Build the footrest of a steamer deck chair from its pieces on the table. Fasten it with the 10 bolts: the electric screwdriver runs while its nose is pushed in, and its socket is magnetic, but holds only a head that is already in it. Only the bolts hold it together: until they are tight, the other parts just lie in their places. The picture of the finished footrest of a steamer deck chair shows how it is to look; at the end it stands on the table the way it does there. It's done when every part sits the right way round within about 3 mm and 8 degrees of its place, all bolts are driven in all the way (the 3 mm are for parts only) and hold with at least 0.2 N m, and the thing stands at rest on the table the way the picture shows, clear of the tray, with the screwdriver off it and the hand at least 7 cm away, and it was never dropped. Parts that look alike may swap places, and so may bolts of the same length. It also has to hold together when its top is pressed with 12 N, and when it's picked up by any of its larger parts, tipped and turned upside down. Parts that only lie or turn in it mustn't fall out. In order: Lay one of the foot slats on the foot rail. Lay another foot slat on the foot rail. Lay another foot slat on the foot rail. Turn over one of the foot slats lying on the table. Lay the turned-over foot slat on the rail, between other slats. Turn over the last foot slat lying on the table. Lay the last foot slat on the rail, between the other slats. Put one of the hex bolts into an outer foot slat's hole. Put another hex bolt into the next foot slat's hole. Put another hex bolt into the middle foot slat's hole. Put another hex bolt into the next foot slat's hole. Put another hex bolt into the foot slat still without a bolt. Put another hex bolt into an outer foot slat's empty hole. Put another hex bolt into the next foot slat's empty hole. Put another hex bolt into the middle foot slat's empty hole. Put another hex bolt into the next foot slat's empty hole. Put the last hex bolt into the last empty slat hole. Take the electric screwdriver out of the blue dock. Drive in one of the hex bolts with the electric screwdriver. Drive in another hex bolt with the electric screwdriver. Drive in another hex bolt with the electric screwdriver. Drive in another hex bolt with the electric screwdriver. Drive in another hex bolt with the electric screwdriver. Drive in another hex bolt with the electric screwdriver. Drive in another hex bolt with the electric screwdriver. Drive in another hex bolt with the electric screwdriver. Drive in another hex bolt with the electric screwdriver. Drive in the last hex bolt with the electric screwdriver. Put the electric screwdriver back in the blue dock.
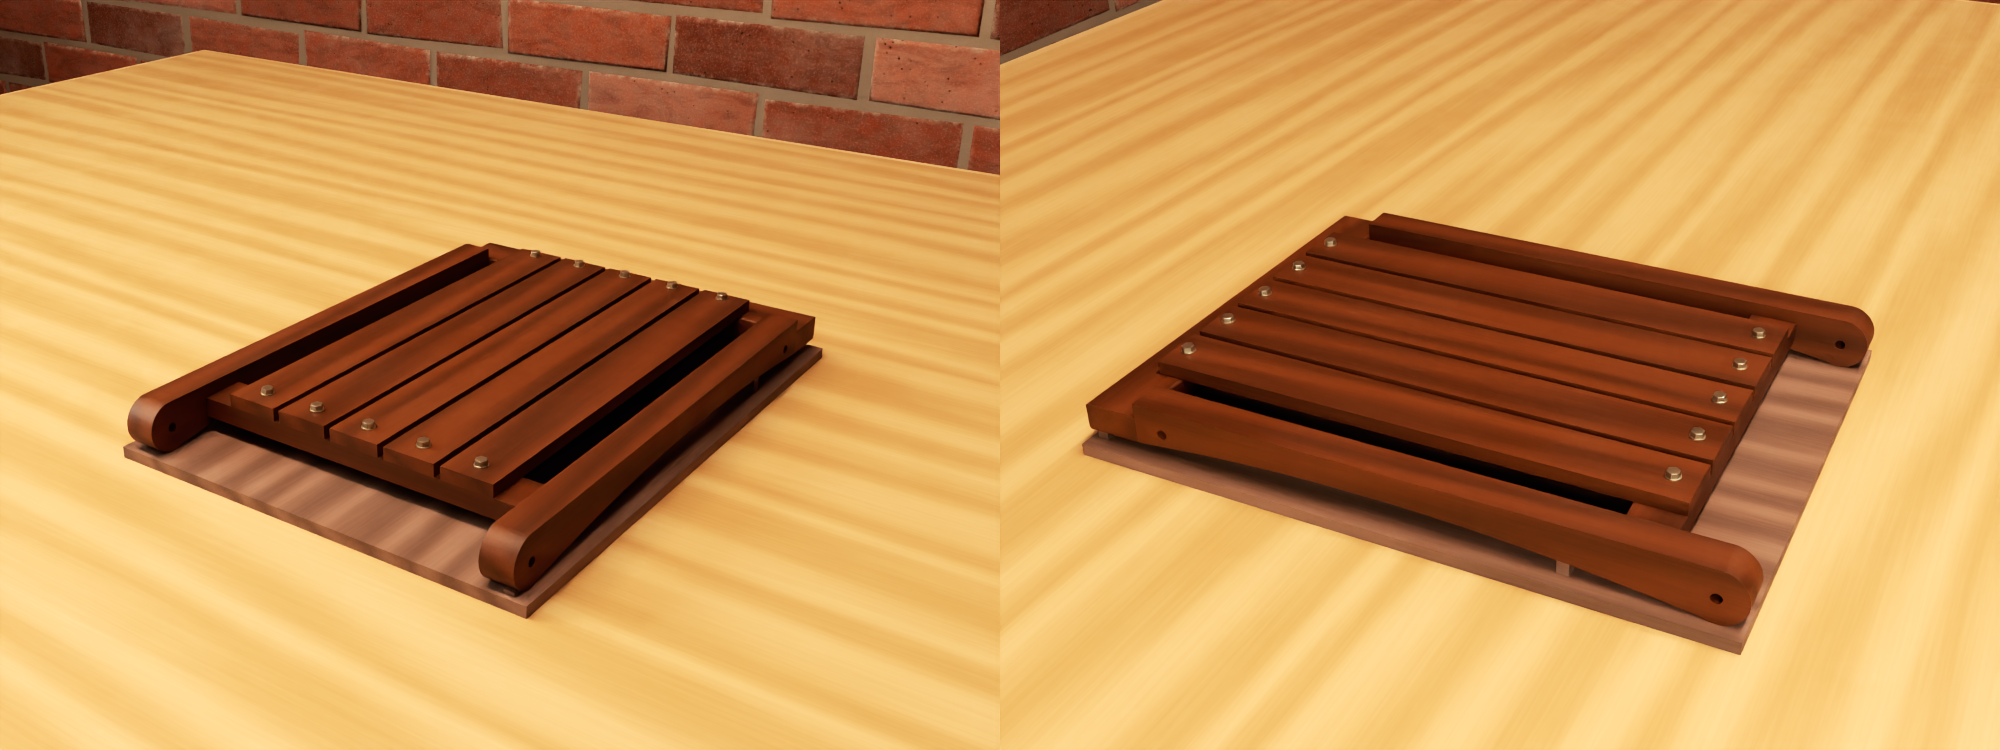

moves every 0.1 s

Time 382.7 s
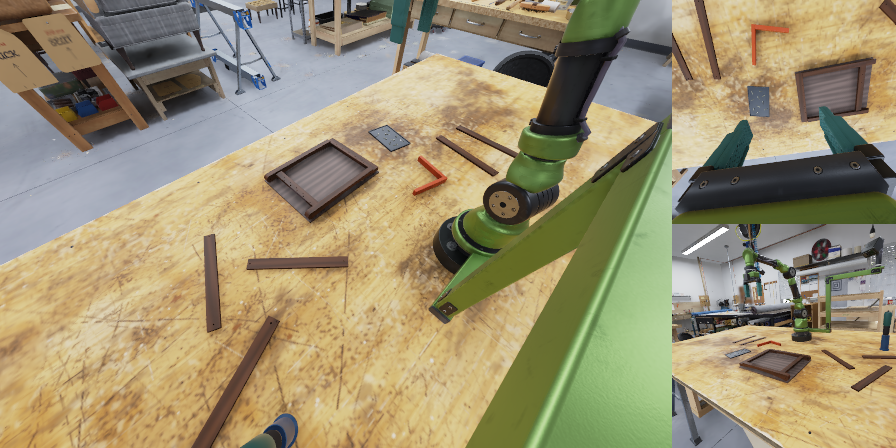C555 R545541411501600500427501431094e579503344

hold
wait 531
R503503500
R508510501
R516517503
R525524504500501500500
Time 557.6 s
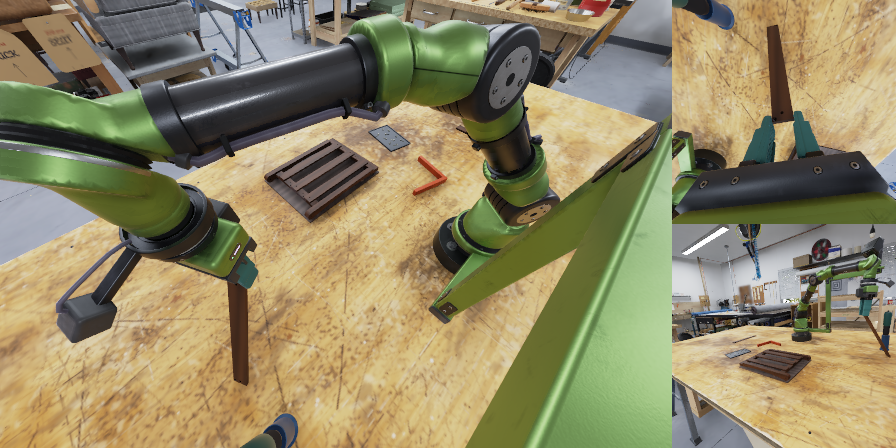C555 R467574285503599511404500528028e536522312

R501481538517479496500e499500501
R501488540518478497500
R501492540518477499500
R500492540519477500500
R500492539518478502500
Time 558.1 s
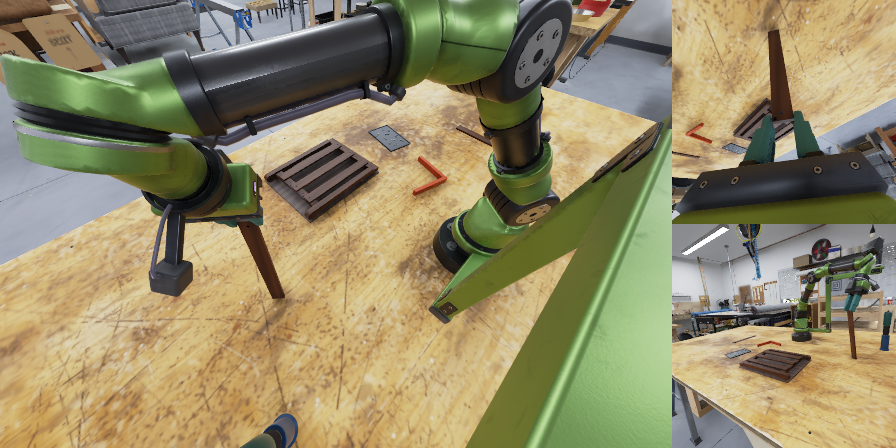C555 R468568306494590543401500487028e541517314

R501493535517480503500
R501494530514482503500
R501495525512485503500
R501496520509488503500
R501497513506492503500
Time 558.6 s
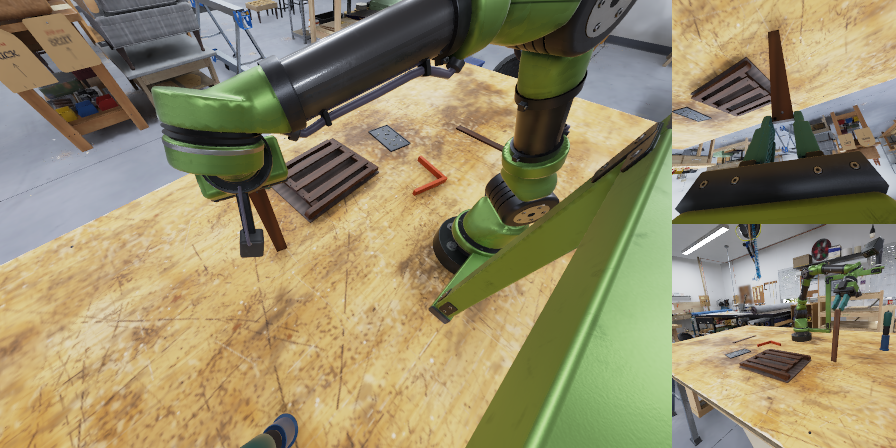C555 R468565320475578557409500460028e552509318

R500498508503495502500
hold
hold
hold
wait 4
R501501499
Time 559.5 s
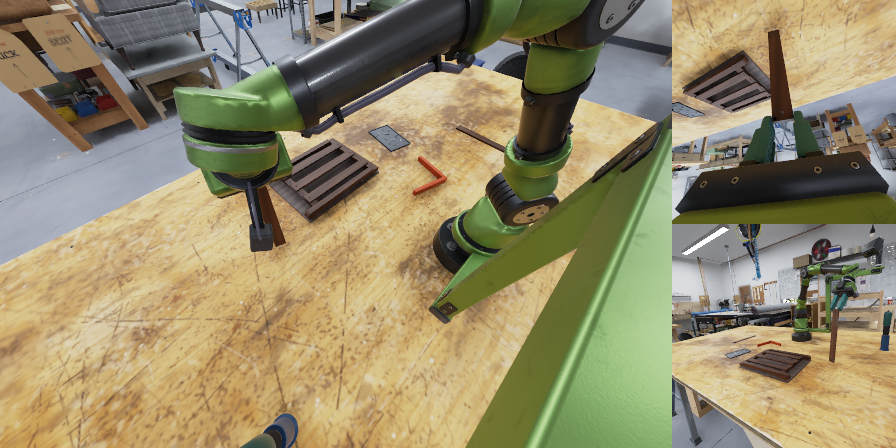C555 R468565321473577558410500457028e554508319

R503506493
R505511485
R509514477499500500500
R514515471498500499500
R518518466495500497500
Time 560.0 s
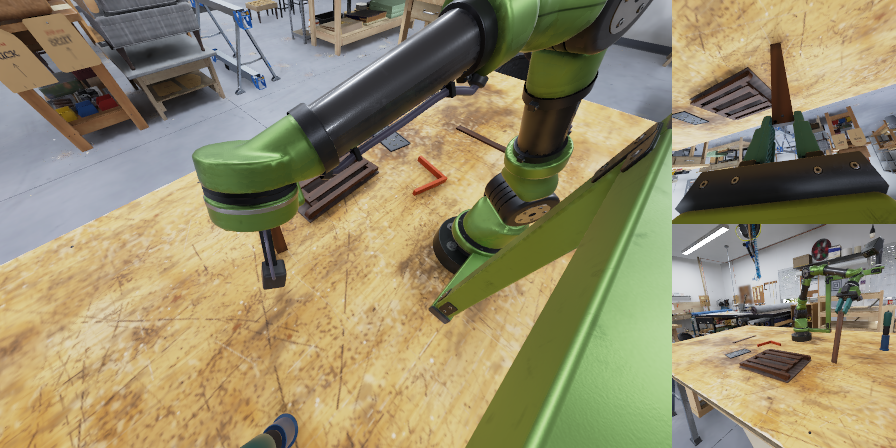C555 R472570312473578557410500457028e554508317

R520522462493500496500
R520526461492500496500
R519530461491500495500
R517534464489500494500
R516536465488500494500
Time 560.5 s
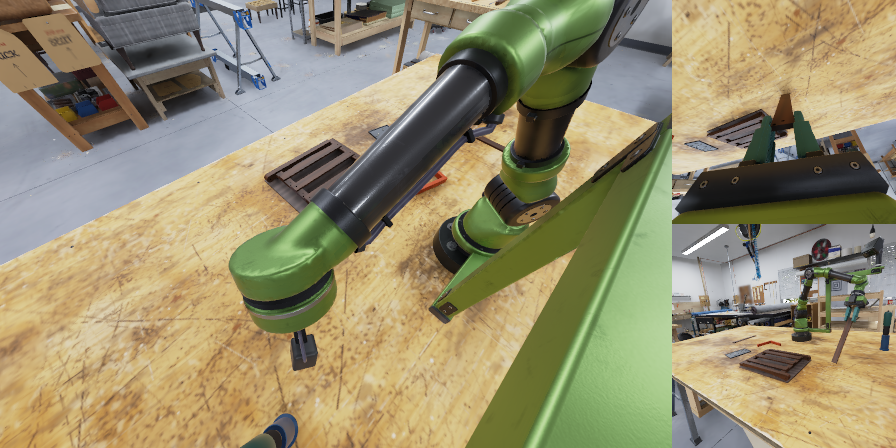C555 R482584291479588544410500457029e552510313

R515538469489500495496
R514539471489500495509
R513542475488500494500e483511503
R511544479489500495500
R509545483491500496500
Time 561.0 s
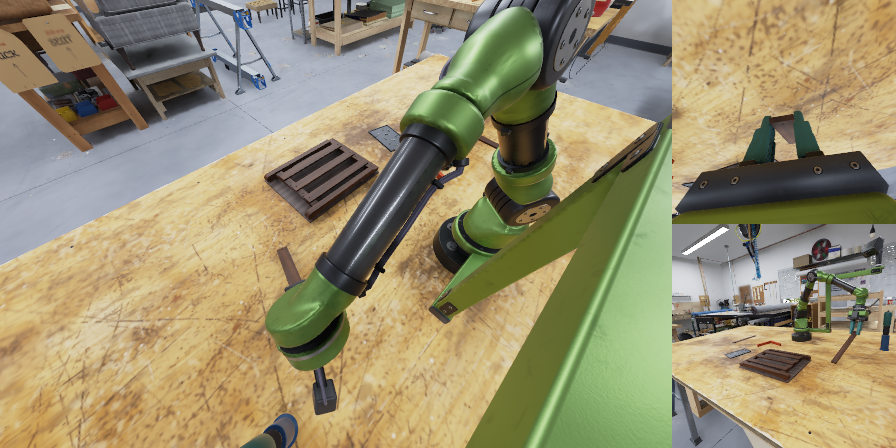C555 R489608276488596524410500457028e544515313

R505544486492500496500
R503540490494500497500
R502534493496500498500
R502528495
R501523498498500500500e489511500
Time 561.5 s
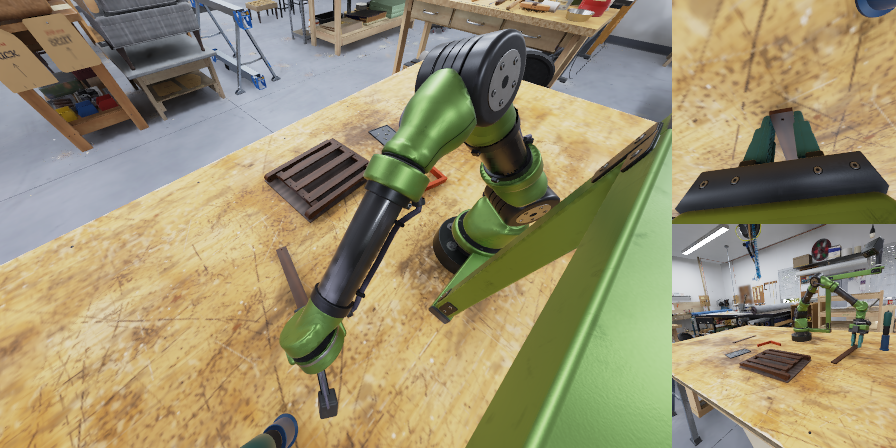C555 R491626272493598517410501457028e535523312

R501517499
R500512500499500500515
R500507499500500500512
hold
hold
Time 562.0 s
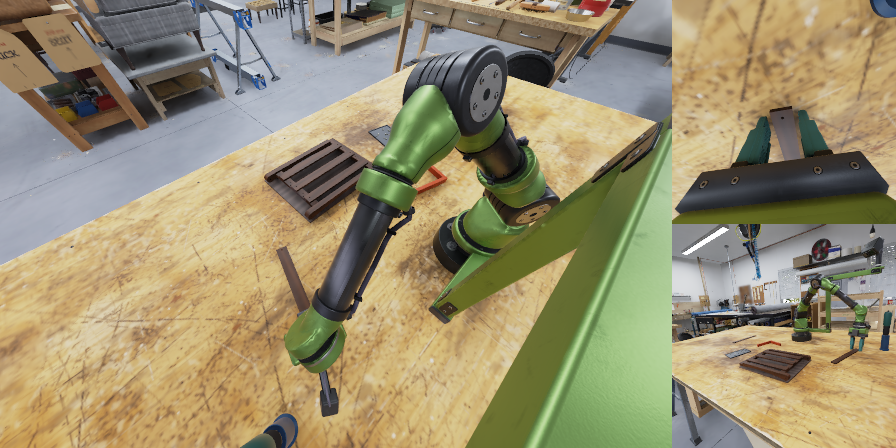C555 R491631271492598516410500457040e532526311

R500500500
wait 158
R499499503
R496497509498500499500
R491497517496500498500
R487498526494500497500
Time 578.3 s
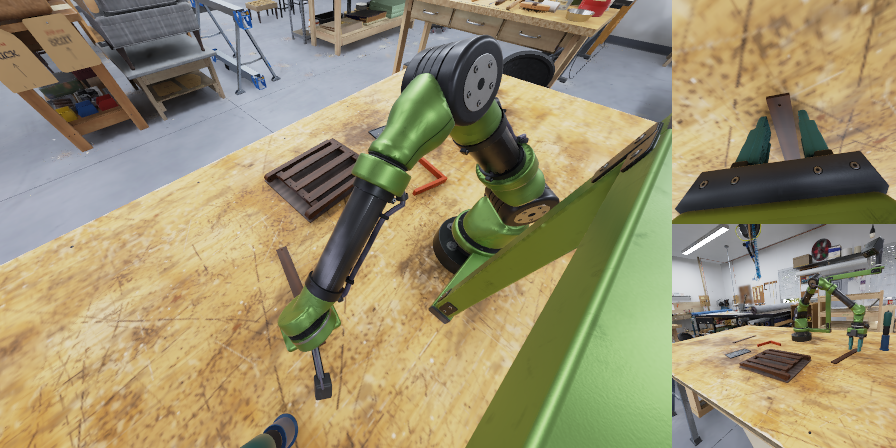C555 R489630277494599512410500457040e532525315

R485499532493500497500
R484499534493500497500
R485499530494500497500
R487499525495500497500
R490500520496500498500e497506520
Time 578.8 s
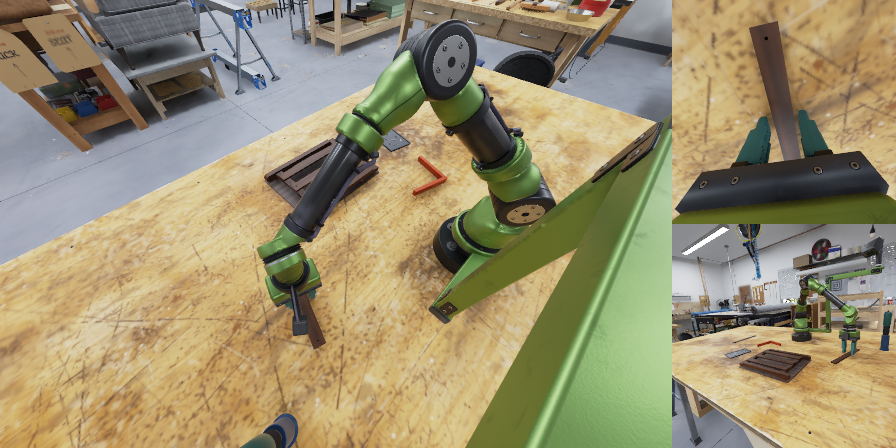C555 R481629292500600501410500457040e532526330

R492501515
R495502510
hold
hold
hold
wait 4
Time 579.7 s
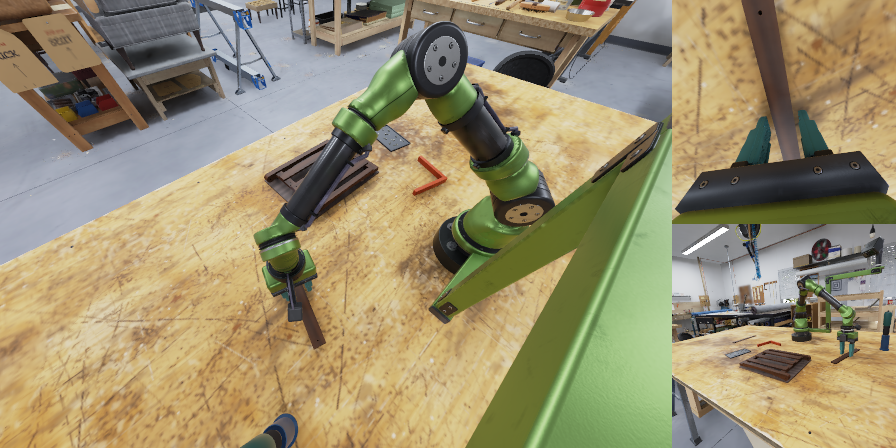C555 R480630296500600500410500457040e531527333

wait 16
R500500501
R500501501
R500501500500500500484
hold
hold
hold
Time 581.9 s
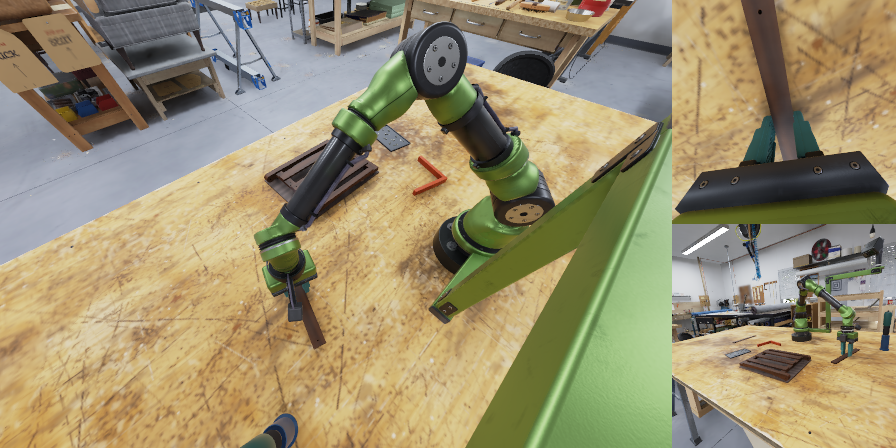C555 R480630296500600500410500457028e531527334

hold
hold
R500500500500500500496
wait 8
R500492500
R500481500
R500470504500503500500
R500463511500506500500
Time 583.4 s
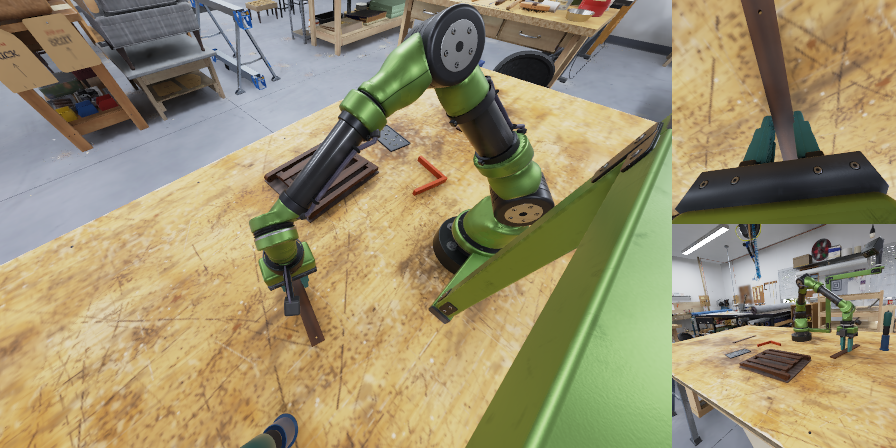C555 R480623296500600500409500458028e534524334

R501466525500509500500
R501474539500513499500
R503486549500516499500
R504495554500518500500e517492520
R505499555500519500500
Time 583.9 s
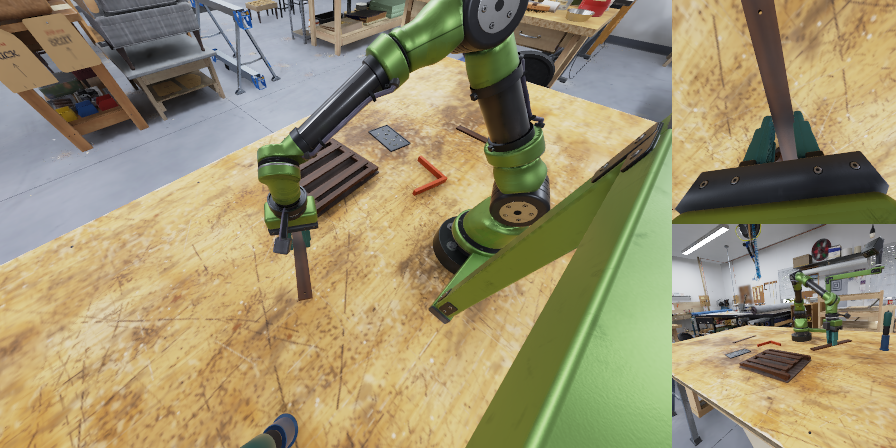C555 R481612317500600499402500482028e545516341

R505500554500520500500
R504501554501520500500
R505502555501521500500
R505501555500522500500
R505500554500522500500
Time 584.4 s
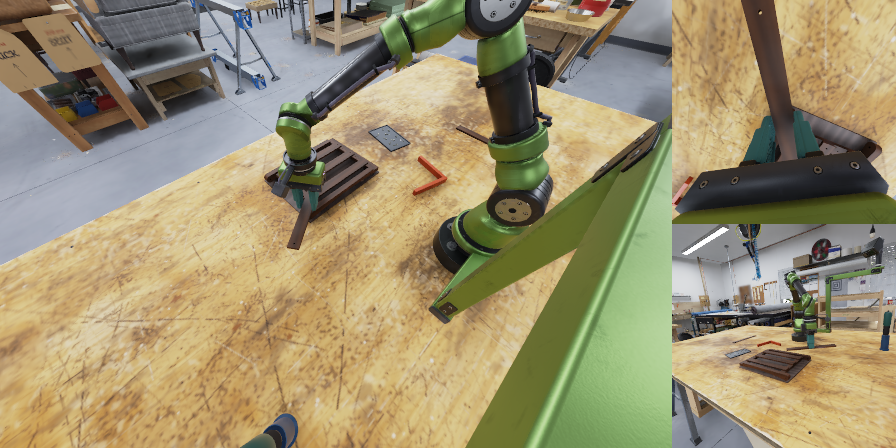C555 R484612349500600499403500524028e551515349

R504500554500521500500
R503501553500520500500e503507518
R503501552500520500500
R503501552501519500500
R504502554501518500500
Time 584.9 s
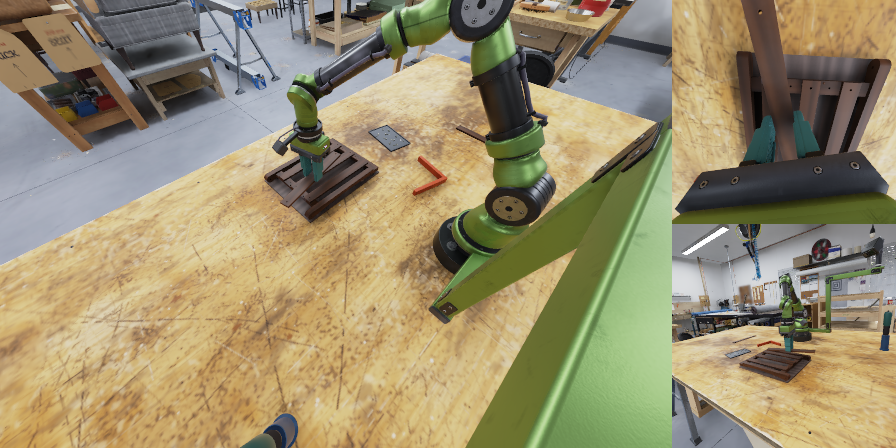C555 R486612378500600500418500558028e553518357

R504503554500516500500
R504505549500514500500
R504508542501511500500
R503513531501507500500
R501517521
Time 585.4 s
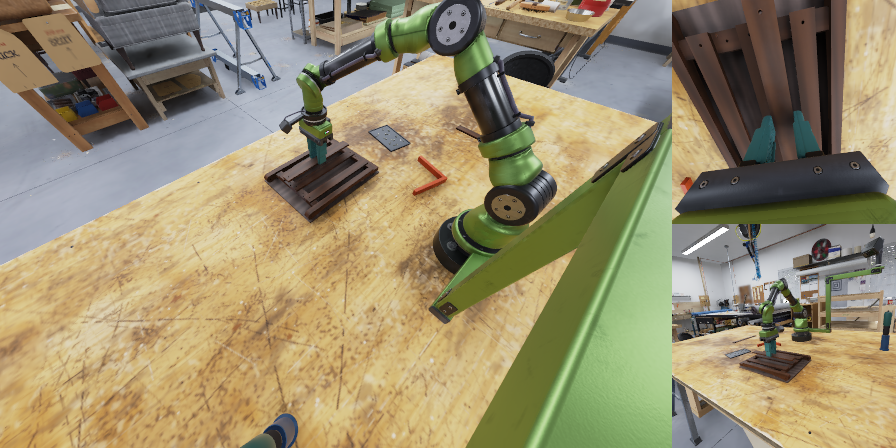C555 R489616399500600500431500573028e551526366

R500517511
R500514504e499508508
R500508501
hold
hold
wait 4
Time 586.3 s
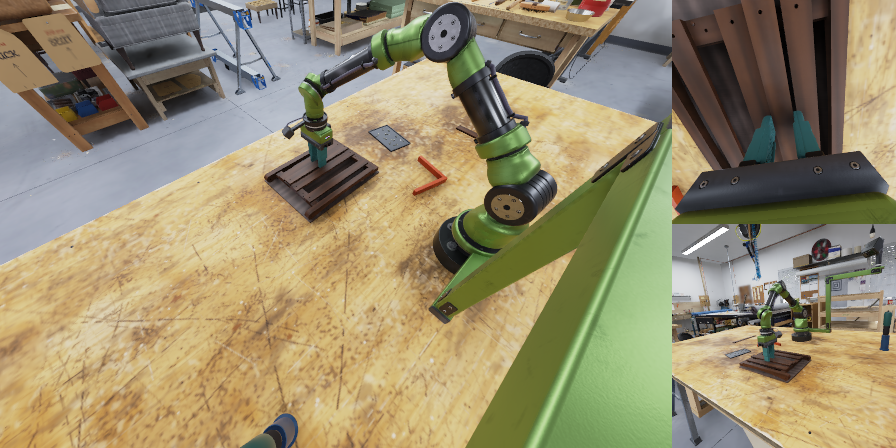C555 R489622401500600500431500573028e550529369

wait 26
R499501501
R499503501500500501500
R500503500
R500503500
R500502500
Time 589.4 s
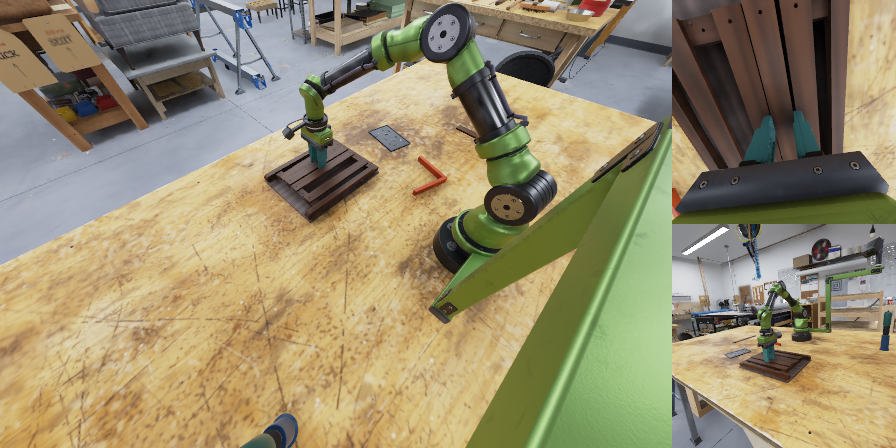C555 R488623402499600500431499573028e550530370

hold
hold
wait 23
R500499501
hold
hold
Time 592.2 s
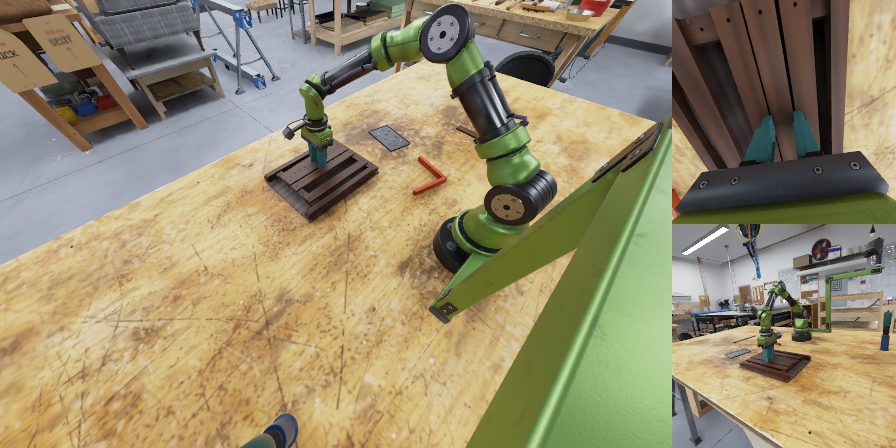C555 R489623402499600500432499573028e550530370

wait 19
R500500500500500500515
R500500500500500500507
hold
hold
hold
hold
hold
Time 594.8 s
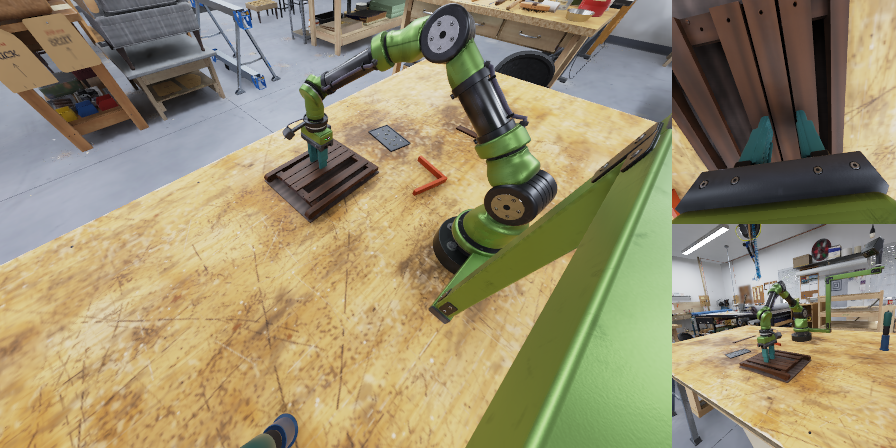C555 R489623402499600500431499573035e550530370

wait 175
R500498500
R502490500500501500500
R508483501500502500507
R524483502500504500500
R539488503500507500500
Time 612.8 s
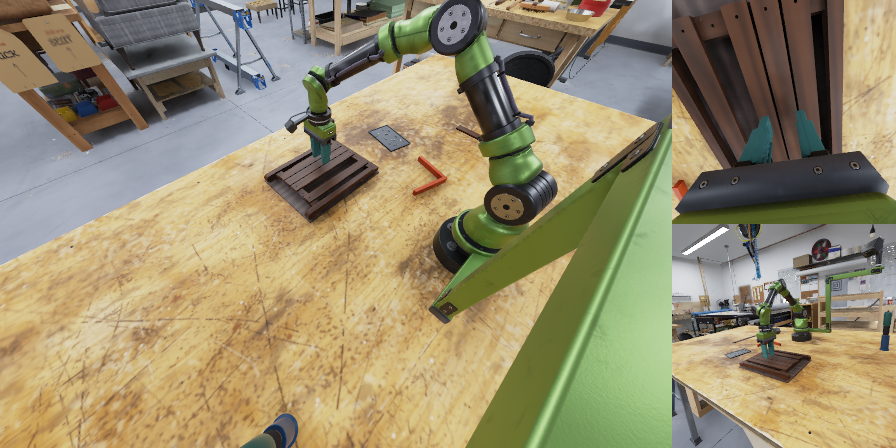C555 R491619402499600500433499574035e554525368

R548493504500509500500
R553497504500510499500
R555500504500511499500
R554500504500512500500
R554500504500513500500
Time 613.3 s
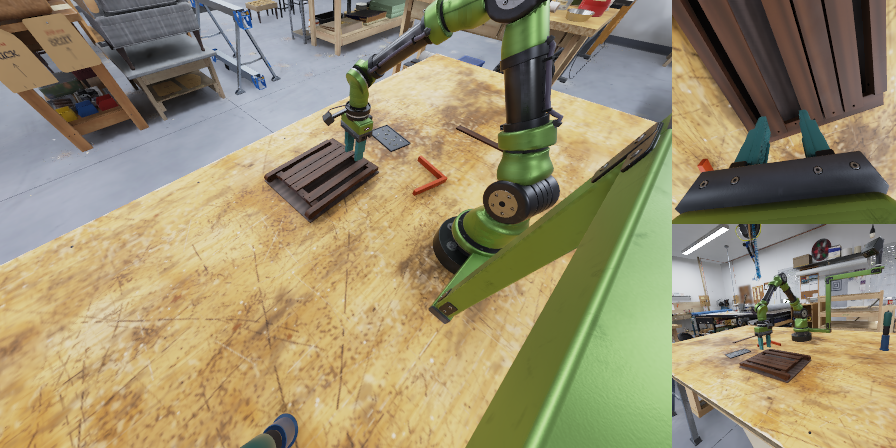C555 R521616404499600501449498586042e570514362

R555500505499514499500
R554501505499514499500
R554501505500515500500e523491491
R554500505500515500500
R554500506500515499500
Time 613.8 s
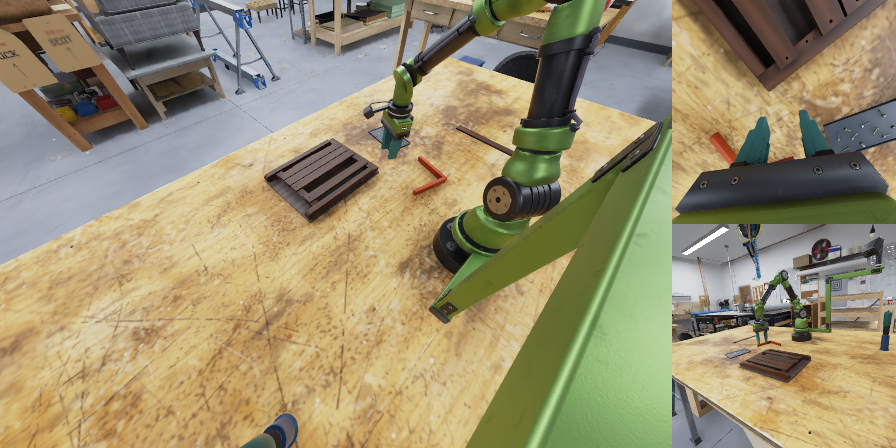C555 R550616406499600501474499597042e582508356

R554500506500515499500
R554500505500516500500
R555500506500516500500
R555501505500516500500
R554501505500516500500
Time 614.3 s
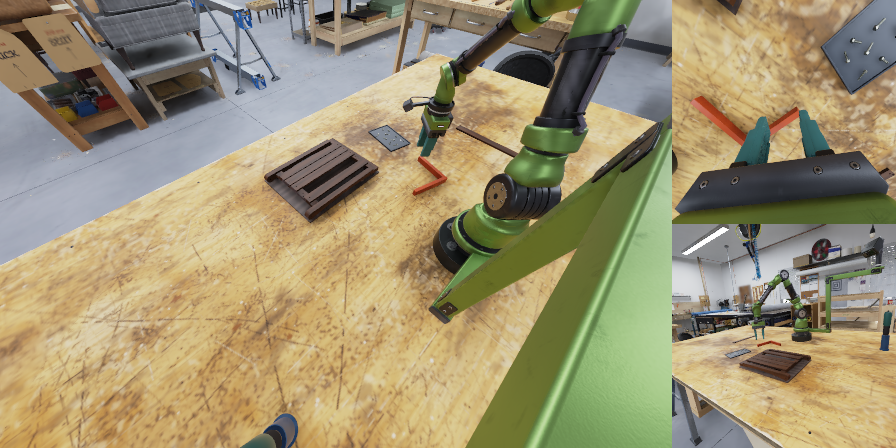C555 R579616409499600501503499600042e590506353

R554500505500516499500
R554500506499516499500
R554500506499516500500e508503506
R555501505500516500500
R555502504500516499500e506506511
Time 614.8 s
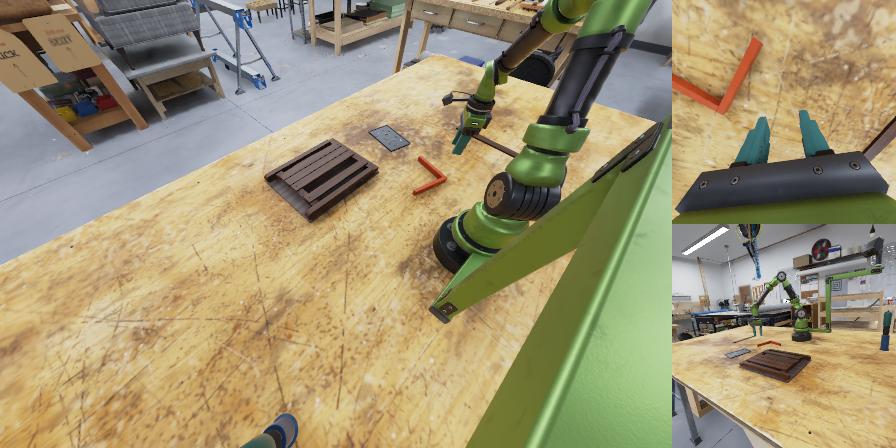C555 R608617412499600501532500595042e596507355

R555502504500516499500e505507514
R553501505500514500500e504509517
R554500505500514500500e507512519
R554500505500514500500e509514520
R554500505500513499500e510516522
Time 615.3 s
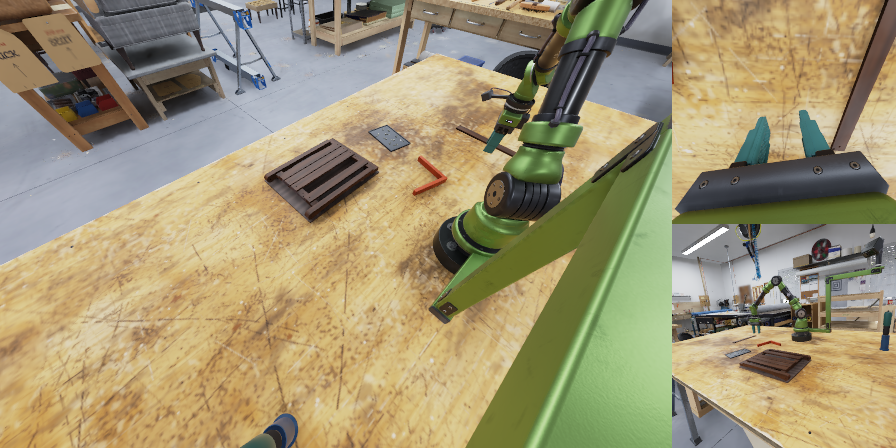C555 R637617414499600500557500582042e600513365

R553500505500513499500e510519524
R554501505500512500500e511524527
R553504505500511500500e513528528
R547508505501509499500e514530526
R538513504501507499500e513530523
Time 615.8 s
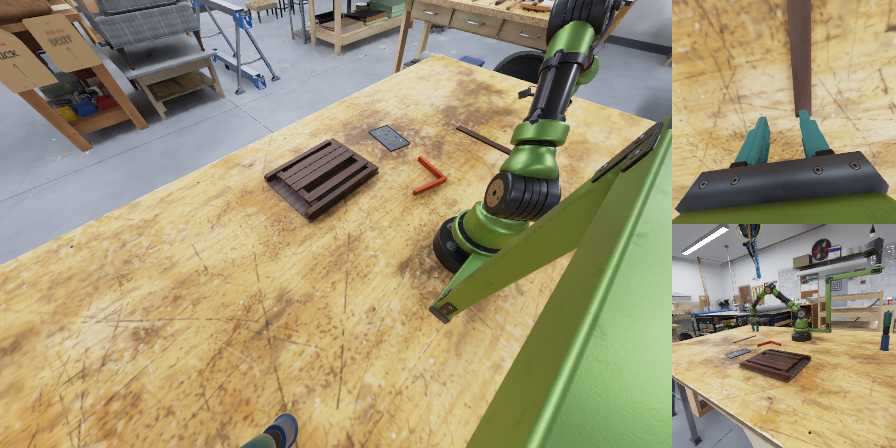C555 R663618416499600500572501570042e607526378

R526518502500506500500e510527519
R515520501500504500500e506522515
R506518500
R502513500e498509507
R500507500
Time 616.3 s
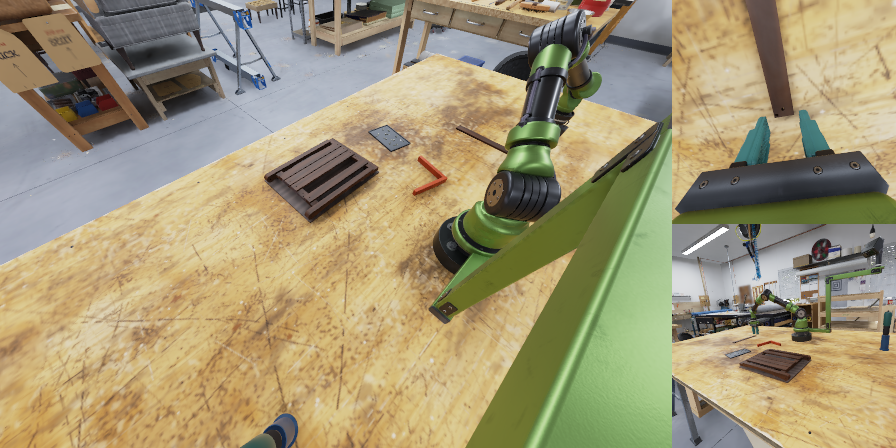C555 R673628416499600500577500564042e610537386

hold
hold
hold
R500500500
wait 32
R499500501
R498501502
R498502502
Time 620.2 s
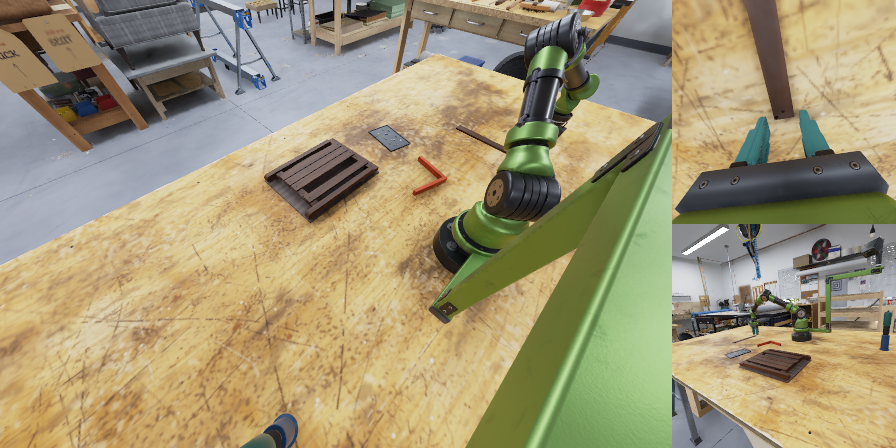C555 R672628417500600500577500564042e609537386

R499503501
R500503500
R500504500
R500505500e497506505
R500505500
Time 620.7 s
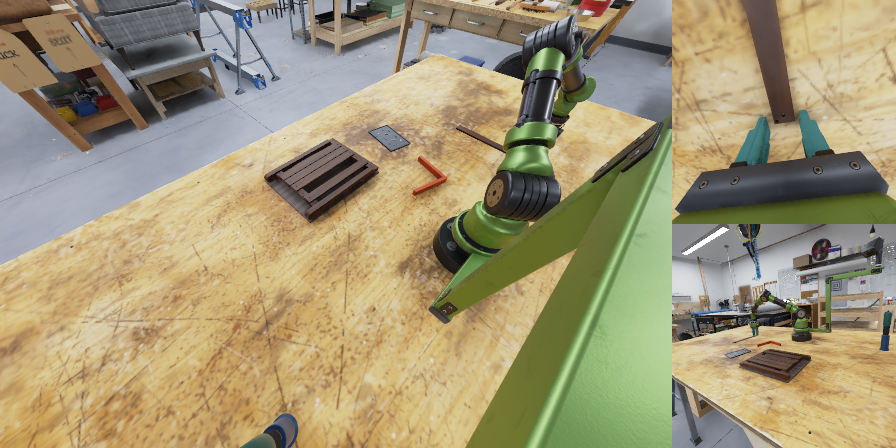C555 R672630417500600500577500564042e609539387

R500503500
hold
R500500500500500500497
R500500500500500500496
R500501500500500500509
